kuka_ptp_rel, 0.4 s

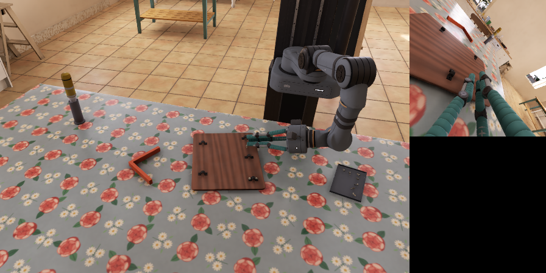R joints -25 3 67 120 -95 88 -109, 469 -112 50, 1 -97 -24, 0 -24 97, 15. Torso joints 658. Base. Camera 1396 16 766, -76 -25 -60, -31 95 -1

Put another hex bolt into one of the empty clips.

PTP_REL {A1 -0.23, A2 -0.18, A3 -2.01, A4 0.98, A5 0.52, A6 0.42, A7 -1.18}
